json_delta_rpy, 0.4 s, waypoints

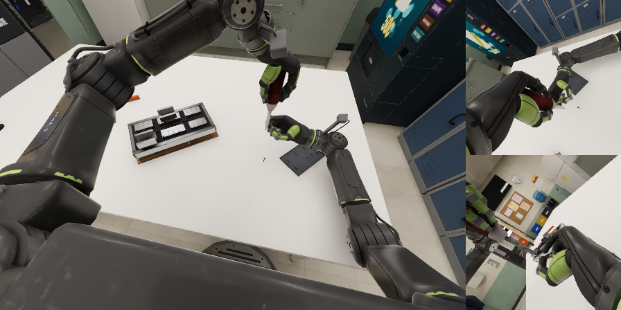R 482 -15 147, -56 82 12, 83 56 2, 0, tips 18 36 105, 18 58 107, 6 43 73, -10 41 65, -21 39 59. L 479 -11 275, -1 4 -100, -55 83 4, 27, tips 15 -23 124, 23 -64 125, 6 -66 125, -10 -43 57, -22 -42 51. Base. Head 12 56. Camera 93 15 560, 55 12 -83, 21 -98 0

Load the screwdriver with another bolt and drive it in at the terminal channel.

{"right": {"position": {"x": 17.8, "y": -41.4, "z": -28.7}, "rotation": {"roll": -11.1, "pitch": -29.8, "yaw": 5.0}, "grip": 0.03, "thumb": {"thumb_x": 0.0, "thumb_y": -2.6, "thumb_z": 1.0}, "index": {"index_x": -0.4, "index_y": 2.7, "index_z": 1.0}, "middle": {"middle_x": 0.0, "middle_y": 0.4, "middle_z": 0.0}, "ring": {"ring_x": 0.0, "ring_y": 0.0, "ring_z": 0.7}, "little": {"little_x": 0.1, "little_y": 0.0, "little_z": 0.3}}, "left": {"position": {"x": 4.0, "y": 49.9, "z": 4.4}, "rotation": {"roll": 0.1, "pitch": 0.1, "yaw": 1.3}, "grip": 0.12, "thumb": {"thumb_x": 0.7, "thumb_y": -13.2, "thumb_z": -3.1}, "index": {"index_x": -1.5, "index_y": 8.1, "index_z": -2.9}, "middle": {"middle_x": -0.3, "middle_y": 7.0, "middle_z": -2.9}, "ring": {"ring_x": 0.1, "ring_y": 0.1, "ring_z": -0.4}, "little": {"little_x": 0.3, "little_y": 0.0, "little_z": -0.1}}, "base": {"forward": 0.0, "left": -0.1, "turn_left": 0.0}}
